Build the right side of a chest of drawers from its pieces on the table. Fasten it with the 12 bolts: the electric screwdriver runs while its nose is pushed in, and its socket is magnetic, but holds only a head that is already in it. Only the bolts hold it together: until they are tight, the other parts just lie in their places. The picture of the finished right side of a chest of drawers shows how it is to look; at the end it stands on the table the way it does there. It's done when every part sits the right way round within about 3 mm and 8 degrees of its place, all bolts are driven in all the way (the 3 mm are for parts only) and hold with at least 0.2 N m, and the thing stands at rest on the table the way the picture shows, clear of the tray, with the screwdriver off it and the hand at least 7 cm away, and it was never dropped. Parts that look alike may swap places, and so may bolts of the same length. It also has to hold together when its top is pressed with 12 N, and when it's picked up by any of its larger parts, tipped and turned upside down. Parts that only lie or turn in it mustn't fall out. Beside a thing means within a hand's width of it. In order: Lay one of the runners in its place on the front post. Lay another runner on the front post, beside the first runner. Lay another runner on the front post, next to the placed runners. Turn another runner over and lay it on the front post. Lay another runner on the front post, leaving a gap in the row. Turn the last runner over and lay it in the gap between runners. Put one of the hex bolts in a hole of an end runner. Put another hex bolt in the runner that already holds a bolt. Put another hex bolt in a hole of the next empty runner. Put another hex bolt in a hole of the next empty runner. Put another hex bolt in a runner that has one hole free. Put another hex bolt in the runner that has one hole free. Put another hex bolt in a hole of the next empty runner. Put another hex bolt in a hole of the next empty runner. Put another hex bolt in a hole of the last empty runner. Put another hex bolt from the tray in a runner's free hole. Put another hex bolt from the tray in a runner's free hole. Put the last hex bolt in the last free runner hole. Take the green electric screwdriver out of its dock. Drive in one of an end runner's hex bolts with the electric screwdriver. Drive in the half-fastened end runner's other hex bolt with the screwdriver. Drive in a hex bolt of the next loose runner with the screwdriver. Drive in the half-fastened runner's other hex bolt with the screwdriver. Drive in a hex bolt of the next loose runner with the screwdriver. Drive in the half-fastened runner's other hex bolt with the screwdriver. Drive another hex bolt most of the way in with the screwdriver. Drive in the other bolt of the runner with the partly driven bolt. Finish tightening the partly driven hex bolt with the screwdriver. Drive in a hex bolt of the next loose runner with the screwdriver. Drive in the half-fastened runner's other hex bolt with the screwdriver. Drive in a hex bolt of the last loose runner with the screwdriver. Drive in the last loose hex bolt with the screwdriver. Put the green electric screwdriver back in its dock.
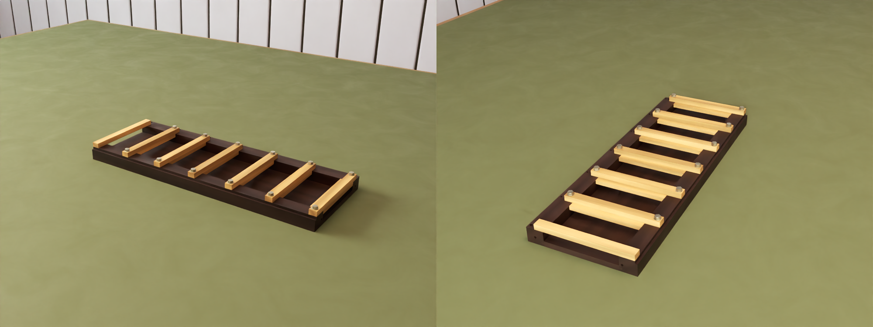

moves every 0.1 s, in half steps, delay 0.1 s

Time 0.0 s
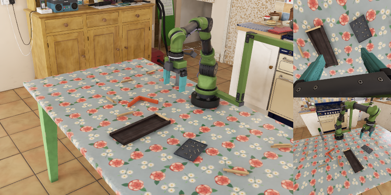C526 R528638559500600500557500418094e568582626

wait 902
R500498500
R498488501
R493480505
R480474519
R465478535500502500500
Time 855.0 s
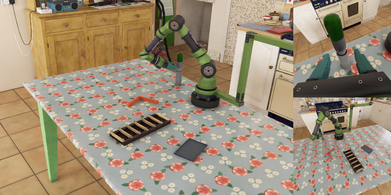C526 R545671719585543530533501406062e539591669

R509504505500500500500
hold
hold
hold
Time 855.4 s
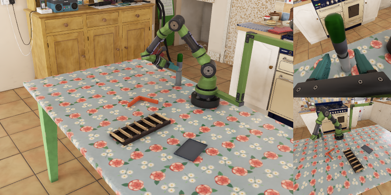C526 R547672720585542530533500406062e539591670

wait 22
R507500501
R515498504
R528498510
R540500513e521488513
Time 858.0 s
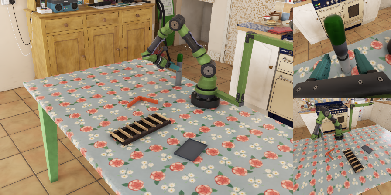C526 R549672721585542530533500406062e540590670

R548502516
R548502516
R539502514
R525500509
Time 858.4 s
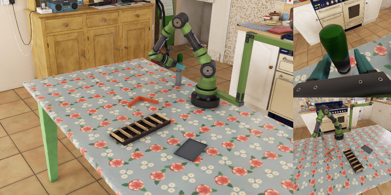C526 R559673724585542530533500406062e544588673

R513500505
R505500502
hold
R500500500500500500460
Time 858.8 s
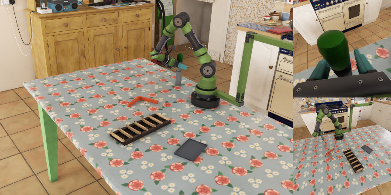C526 R562673725585542530533500406062e546587673

R499500498500500500460
R499500498500500500460
R500500500500500500460
R500500500500500500460
R499502498499500498490
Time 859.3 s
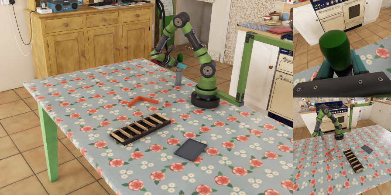C526 R562672725585542530533500406043e546587673

R499502498499500498490
R499502498500500500490
hold
hold
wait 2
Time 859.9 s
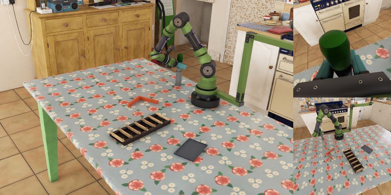C526 R562672725586542531533501406043e545587673

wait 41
R500494500
R500484500
R498462501
R496442502
R499420503
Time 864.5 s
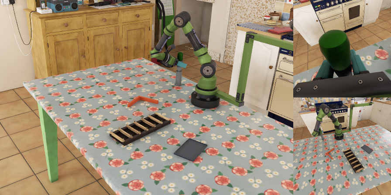C526 R562669725585542530534500406043e548585672

R498402501
R485406489500490500500
R464424476499474498500
R446450464501460497500
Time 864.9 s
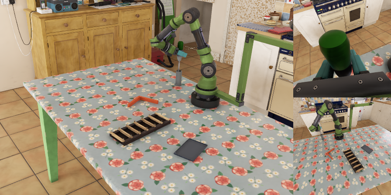C526 R560650725584543533536500407043e560579666

R435472454502454499500
R432486447502452499500
R431492445502452499500
R430496443502452499500
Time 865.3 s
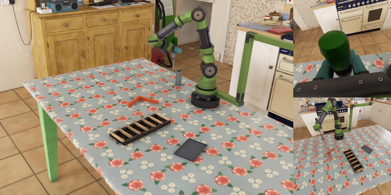C526 R547643715569541559565501424042e568575660

R430500438500452500500
R432502433500452500500
R433504429500452500500
R434506426500452500500
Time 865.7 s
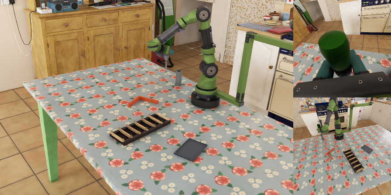C526 R532642702544540580588501452042e571575656

R437508425502452499500
R443508422502454499500
R447510416500454500500
R450510413500454500500
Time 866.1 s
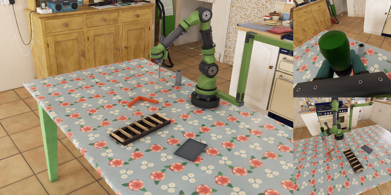C526 R519644685513539591599501485042e571575652

R452512414499454498500
R453514411499454498500
R458514407500454500500
R462514405502454499500
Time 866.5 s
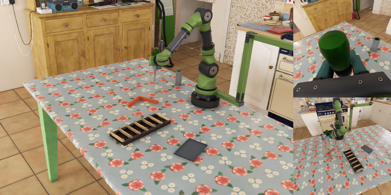C526 R509647666482539590598500520042e570576648

R465514404502454499500
R469514402500454500500
R473514401500454500500e489506485
R477518399500454500500
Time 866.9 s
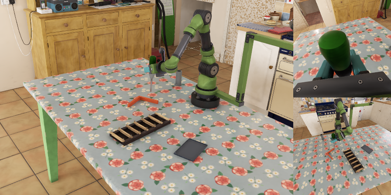C526 R502650645452538579585499552042e568577643

R480522398500454500500
R485526398502454499500
R490532404501458497500
R495534417499464498500
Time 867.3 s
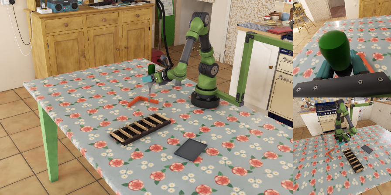C526 R497655623428537559563499578042e565579638

R499532435500472500500
R500526459500480500500
R500520478500488500500
R498514490
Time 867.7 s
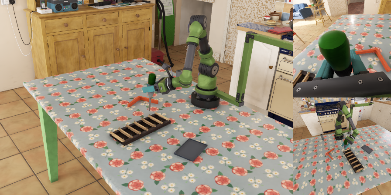C526 R497662609418538543546498589042e562582632

R500510496
hold
R500500500
hold
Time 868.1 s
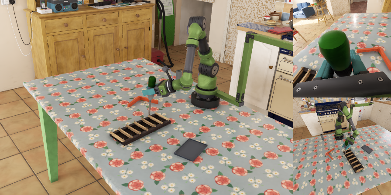C526 R497665607417538540543498590042e561583631

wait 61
R502502499
R504506498
R502508499
R500506500
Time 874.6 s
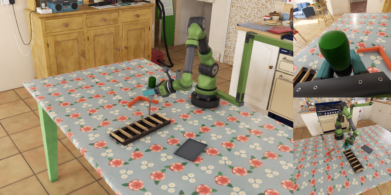C526 R497665607417538540543498590042e560583630

hold
hold
hold
hold
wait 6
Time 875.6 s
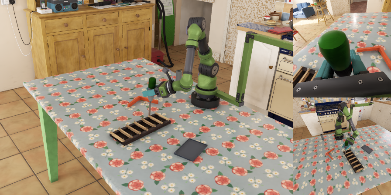C526 R497666607417538540543498590042e560584630

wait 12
R500504500
R500508500
R500508500
R500506500
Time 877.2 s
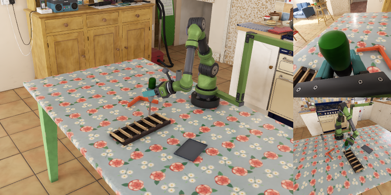C526 R497666607416537540543498590042e560584629

hold
hold
R501506502499498498500
R501508502
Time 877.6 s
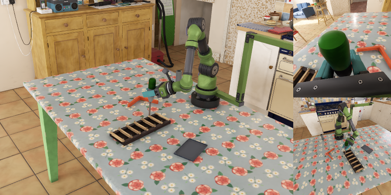C526 R497667607416537540543498590042e559584629

hold
R502508499
hold
hold
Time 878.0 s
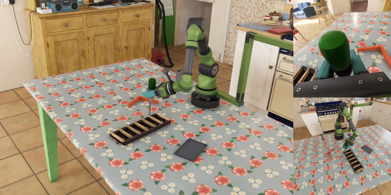C526 R497667607416538539542499591042e559584629

hold
hold
hold
hold
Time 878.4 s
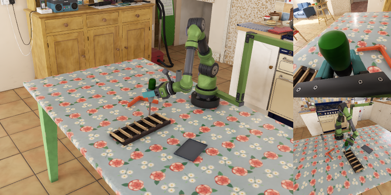C526 R497667607416537540542498591042e559584629

hold
hold
hold
hold
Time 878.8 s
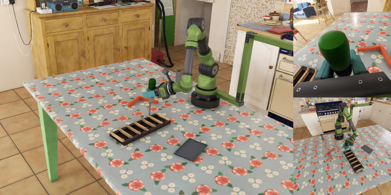C526 R497668607416537540542498591042e559584629

hold
hold
hold
hold
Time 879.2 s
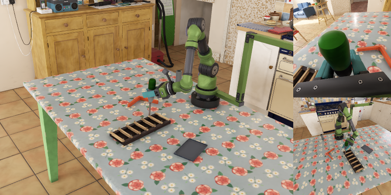C526 R497668607416537540542498591042e559584629

hold
hold
R501504502
hold
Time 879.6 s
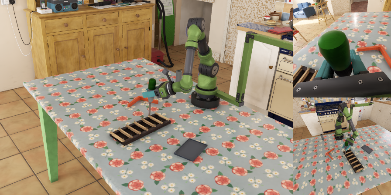C526 R497668607416537540542498591042e559584629

hold
hold
hold
hold
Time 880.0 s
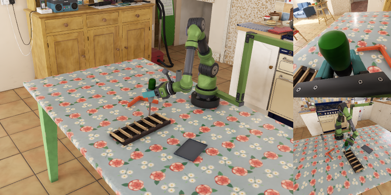C526 R497668607416538539542499591042e559584629

hold
hold
hold
hold
